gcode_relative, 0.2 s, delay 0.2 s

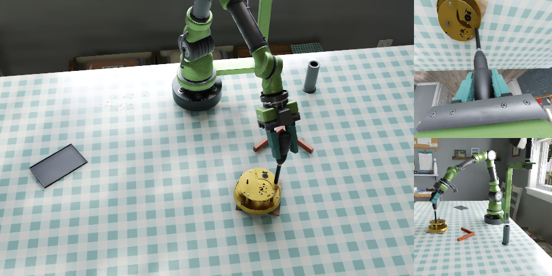R 456 183 983, 55 16 -82, -28 96 0, 39. Camera 1229 -98 1974, -64 7 -76, 11 99 0

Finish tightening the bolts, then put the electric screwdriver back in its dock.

G91 G1 X0.6 Y0.1 Z-2.2 A0.0 B0.0 C0.0 S29.2
